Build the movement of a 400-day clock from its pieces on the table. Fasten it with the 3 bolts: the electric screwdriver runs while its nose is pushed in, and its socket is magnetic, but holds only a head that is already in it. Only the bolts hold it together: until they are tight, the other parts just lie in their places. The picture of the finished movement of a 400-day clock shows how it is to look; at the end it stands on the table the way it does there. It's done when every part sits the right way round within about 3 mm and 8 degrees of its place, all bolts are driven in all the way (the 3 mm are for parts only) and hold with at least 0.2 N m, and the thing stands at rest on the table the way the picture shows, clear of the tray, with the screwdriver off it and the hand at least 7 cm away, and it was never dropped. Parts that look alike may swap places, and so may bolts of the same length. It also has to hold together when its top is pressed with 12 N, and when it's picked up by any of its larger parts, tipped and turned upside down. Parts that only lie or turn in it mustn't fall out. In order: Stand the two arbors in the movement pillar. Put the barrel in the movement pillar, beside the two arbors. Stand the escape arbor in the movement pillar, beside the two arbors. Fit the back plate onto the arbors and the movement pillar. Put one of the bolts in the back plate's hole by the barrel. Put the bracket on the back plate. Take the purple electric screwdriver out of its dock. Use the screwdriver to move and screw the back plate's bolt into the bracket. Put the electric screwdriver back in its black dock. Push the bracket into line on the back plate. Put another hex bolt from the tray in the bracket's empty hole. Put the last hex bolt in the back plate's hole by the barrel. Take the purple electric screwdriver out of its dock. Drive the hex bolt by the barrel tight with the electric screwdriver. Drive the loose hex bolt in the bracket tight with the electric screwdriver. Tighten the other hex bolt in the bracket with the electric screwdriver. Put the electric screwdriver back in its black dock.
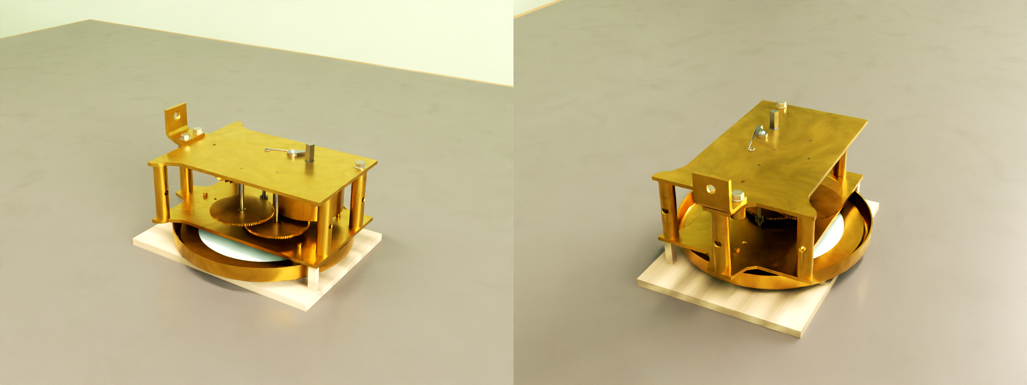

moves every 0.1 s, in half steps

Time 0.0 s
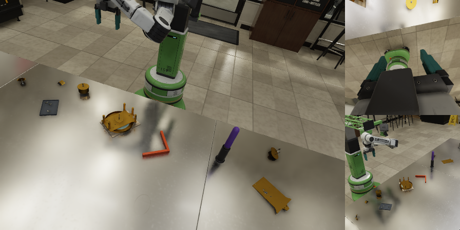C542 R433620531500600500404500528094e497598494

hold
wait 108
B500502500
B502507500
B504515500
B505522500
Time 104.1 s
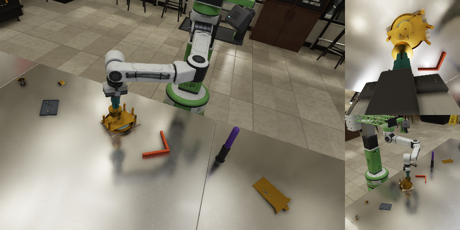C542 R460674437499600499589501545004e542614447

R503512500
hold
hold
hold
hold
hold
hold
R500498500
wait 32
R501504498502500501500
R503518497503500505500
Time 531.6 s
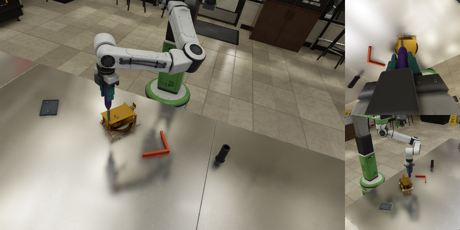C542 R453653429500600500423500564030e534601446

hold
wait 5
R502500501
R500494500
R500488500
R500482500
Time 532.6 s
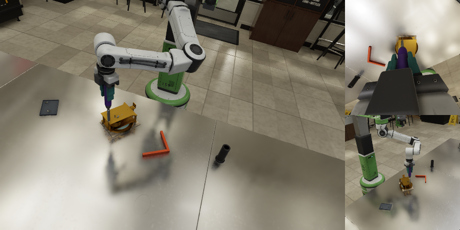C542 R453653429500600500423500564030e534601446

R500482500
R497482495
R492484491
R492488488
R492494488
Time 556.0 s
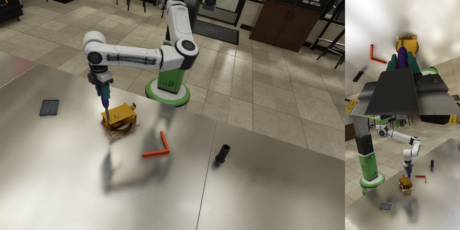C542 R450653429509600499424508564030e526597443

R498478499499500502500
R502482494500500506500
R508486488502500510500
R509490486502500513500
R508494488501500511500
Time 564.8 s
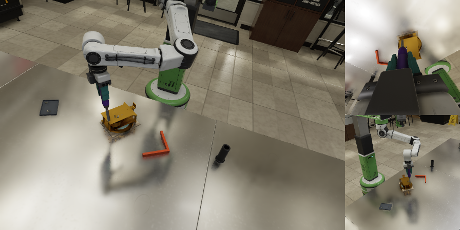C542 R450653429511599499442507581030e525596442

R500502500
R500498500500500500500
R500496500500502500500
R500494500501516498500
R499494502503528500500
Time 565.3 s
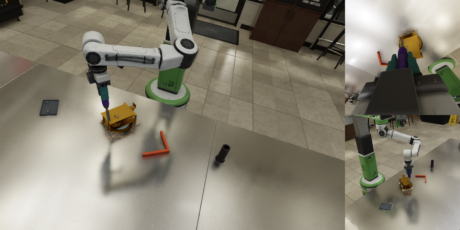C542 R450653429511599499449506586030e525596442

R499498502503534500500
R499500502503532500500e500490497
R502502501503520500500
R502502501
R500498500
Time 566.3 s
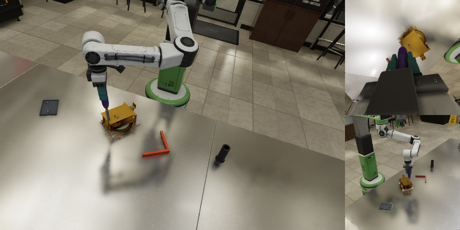C542 R449653429510599499485503599030e525594441

R502502501501520498500
R502504501
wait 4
R500504500500500500500
hold
R500502500
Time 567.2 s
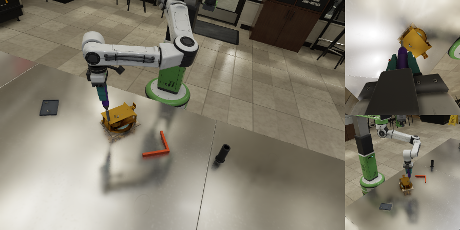C542 R449654429510599499492502600030e525594441

hold
R500500500
R499494502
R499486502
R499478502e503484497
R500478500500500503500
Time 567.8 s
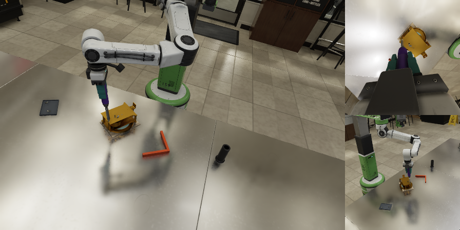C542 R449651429510599499491502600030e525592441

R503482500501500508500
R504486498500498513500
R505490497501498514500
R504494495501500511500
hold
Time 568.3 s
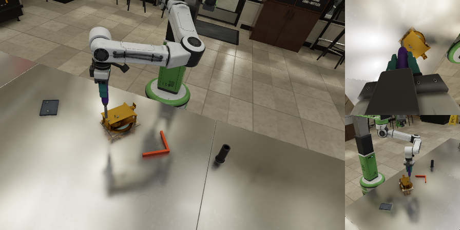C542 R450649428500600499491501600030e531593443

hold
hold
hold
R502496501
hold
hold
R500498500
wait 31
R499498502
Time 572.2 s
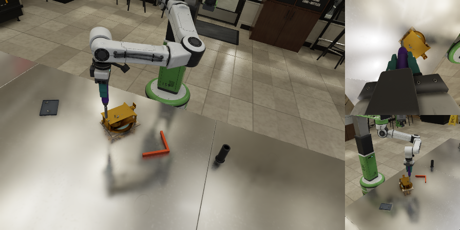C542 R450648428500600499491501600030e531593443

R497506503498500493500
R495512506498500487500
R494512508496500486500
R496508507496500489500
R499504504498500493500
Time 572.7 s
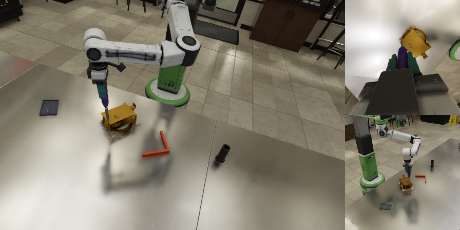C542 R449651430509600497491504600030e526593441

hold
hold
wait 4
R502498501
R502500501
R502502501
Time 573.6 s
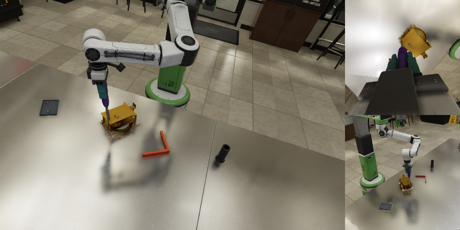C542 R449652430510599497491504600030e525593441

R500502503
hold
R499500502
R500500500
R500502500
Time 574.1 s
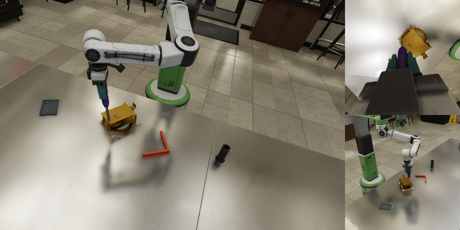C542 R449653430510599497491504600030e525593441

hold
R500500500
R498500499
hold
R499500502
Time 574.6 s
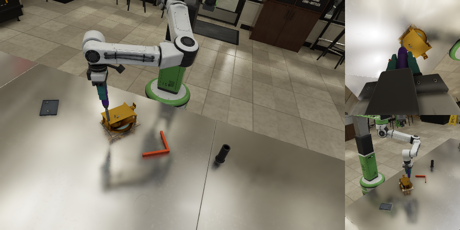C542 R449653430510599497491504600030e525594441

R502502501
R500502500
R500498500
hold
hold
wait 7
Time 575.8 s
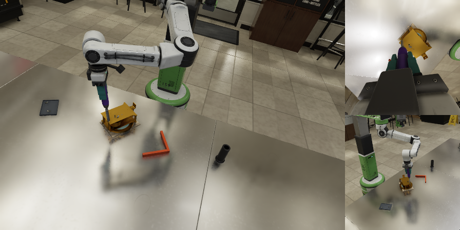C542 R449654430510599497491504600030e525594441

R502496501
R503496500498490499500
R501496498497476500500
R500498500497466500500
R500498500496464502500
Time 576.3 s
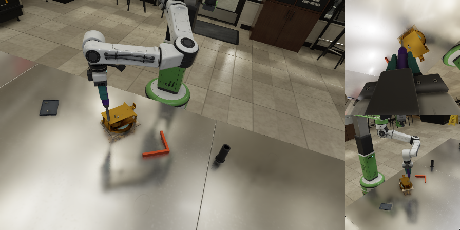C542 R449653430510599497473506596030e525595442

R500502500497474500500
R502504501
R500502503
R500498503
R502496501500490500500
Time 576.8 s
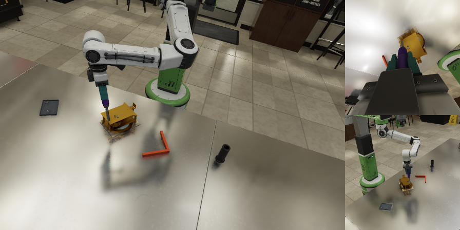C542 R449653430510599497465507593030e525596442

R502496501497476500500
R500498500497468500500
R500498500497466500500e500502500
R501502498497474500500
R501504498
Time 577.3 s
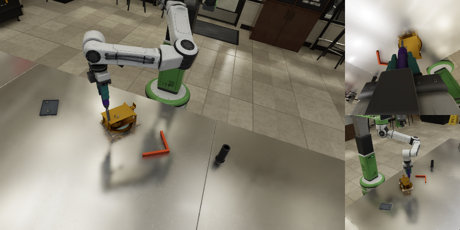C542 R450653430511599497443509581030e525597442

hold
R500498500
R500496500499490502500
R500498500497476500500
R500498500497468500500
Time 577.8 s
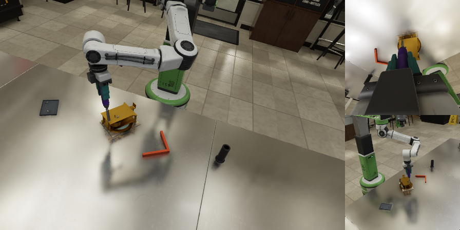C542 R450653430511599497436509576030e525598442

R500498500496466502500
R502502501496476502500
R502504501
R500506500500498500500
hold
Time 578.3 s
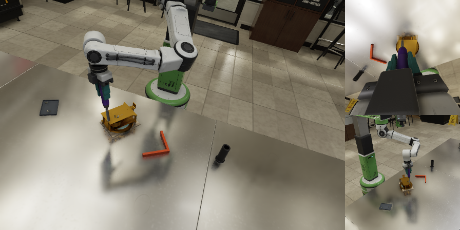C542 R449654430510599497423510564030e525600443

hold
hold
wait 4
R500498500
R499492502
R499484502e498486496
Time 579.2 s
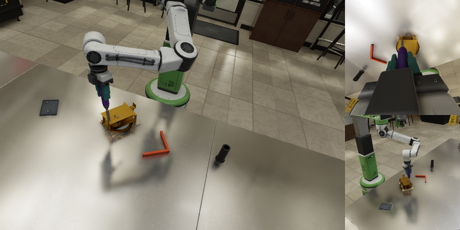C542 R450654430510599497424510564030e525600443

R499476502e498474493
R498478499502500501500e502472494
R505482491502500507500e515478497
R510486485504498511500
R511492483504498514500e532498506
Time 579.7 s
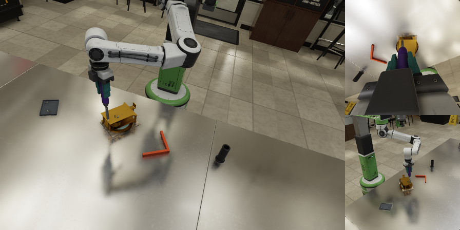C542 R450650428506600498423506564030e528595442

R509494484504500511500
hold
hold
hold
hold
hold
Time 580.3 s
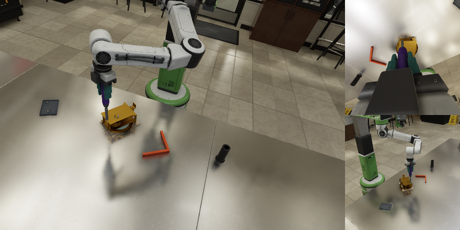C542 R451649426501600500423501564030e531595443

hold
hold
hold
hold
hold
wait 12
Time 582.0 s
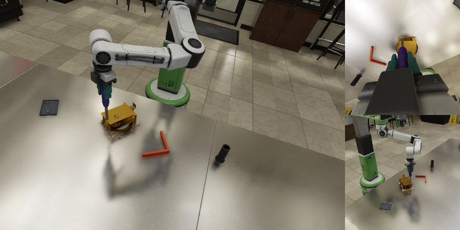C542 R451649426501600500423501564030e531595443

hold
hold
hold
hold
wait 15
R502492501
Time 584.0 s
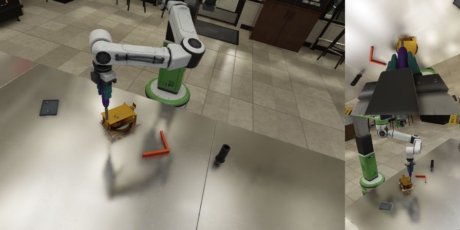C542 R451649426501600500423501564030e531595443

R502482501
R508474512
R521478528
R538486545
R552494557
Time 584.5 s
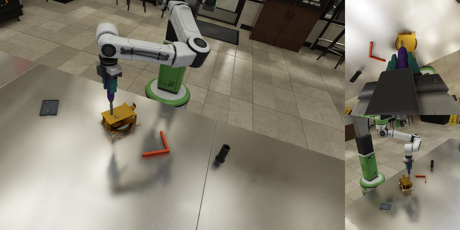C542 R457645433501600500423501564030e536594444

R559498566502500501500e563508527
R563498571
R563498574
R558498570e560488528
R550502558e553470521
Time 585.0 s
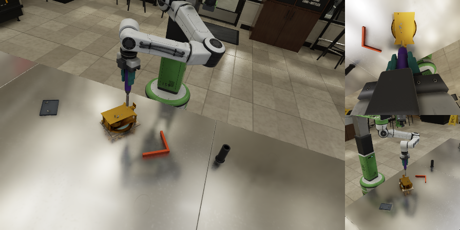C542 R473645451500600500423500564030e553595452

R539510544
R524518528
R508520512
R500516503
hold
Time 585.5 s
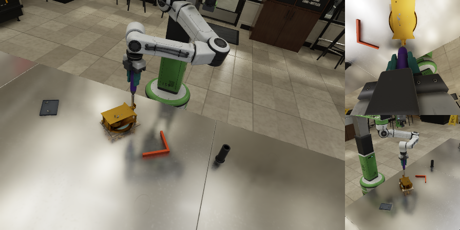C542 R477650456500600500423500564030e559596456

hold
hold
hold
hold
hold
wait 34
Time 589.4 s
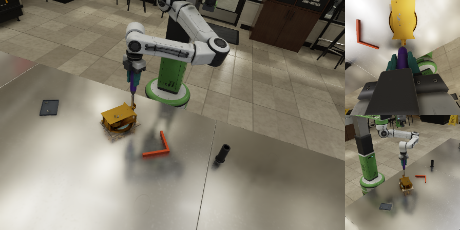C542 R477650455500600500423500564030e559596456

R501502498
R504506495
R504504495
R501502498
hold
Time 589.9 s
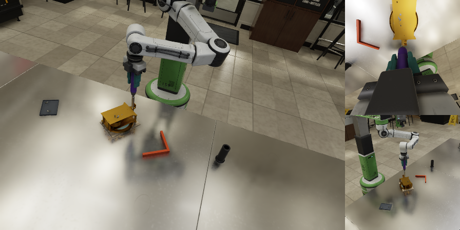C542 R477651455500600500423500564030e559596456

R500502500
hold
R500502500
hold
R500498500
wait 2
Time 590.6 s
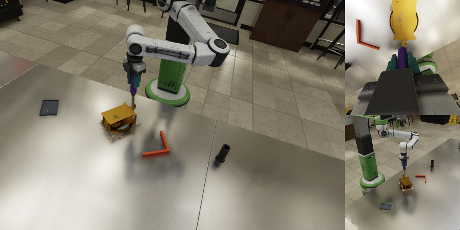C542 R477651455500600500423500564030e559597456

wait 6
R500498503
hold
hold
hold
R501498498
R501496498
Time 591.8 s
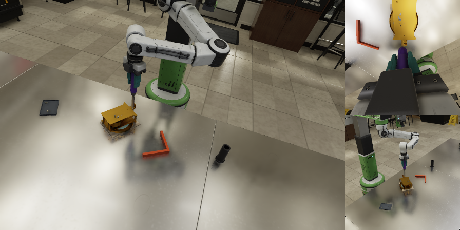C542 R478651455500600500423500564030e560597456

hold
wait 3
R500496500
hold
R499496502
R497496503
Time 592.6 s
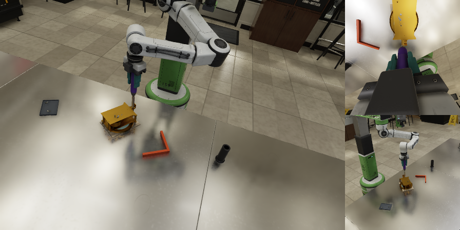C542 R478651455500600500423500564030e560596456

hold
R500498503
hold
R500500500
R500500500
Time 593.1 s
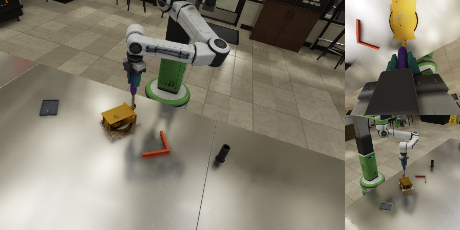C542 R477651455500600500423500564030e559597456

R500502500
hold
R500500500
R502500501
R500502503
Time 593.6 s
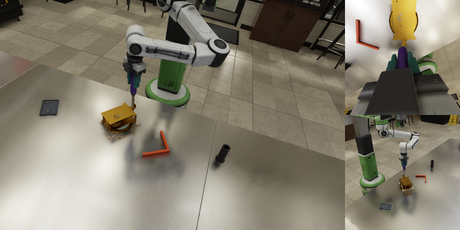C542 R477652455500600500423500564030e560597456

hold
R500500500
hold
R500500500
R500500500
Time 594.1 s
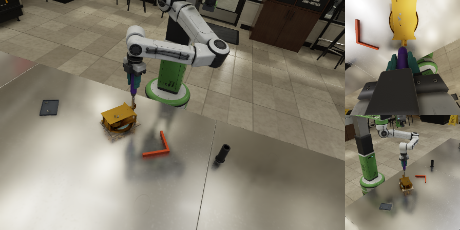C542 R477653455500600500423500564030e560597457

hold
hold
hold
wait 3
R500498500
R500500500
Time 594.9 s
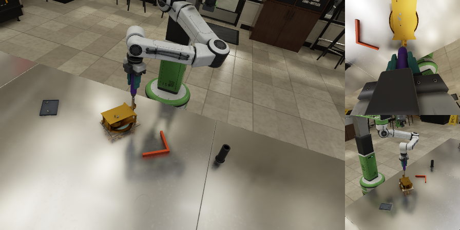C542 R478653455500600500423500564030e560598457

hold
R500500500
R499500502
R499502502
R500498500
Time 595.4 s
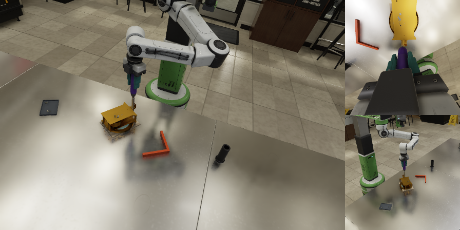C542 R477653455501600500423500564030e559598456

hold
hold
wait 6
R500500500
R500504500
R500506500
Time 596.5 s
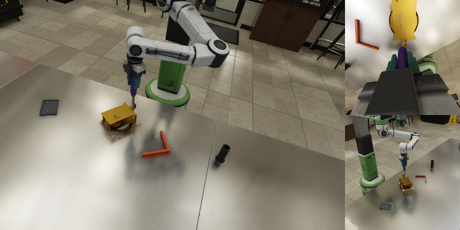C542 R478653455500600500423500564030e560598457

R502508501
R502508501
R499508502
hold
R499506502
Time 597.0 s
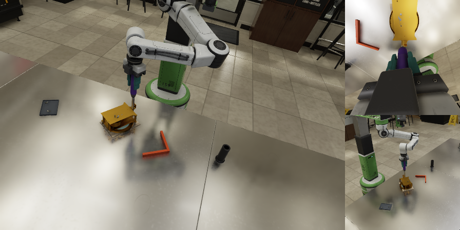C542 R477654455501600499423501564030e559598457

hold
hold
hold
hold
hold
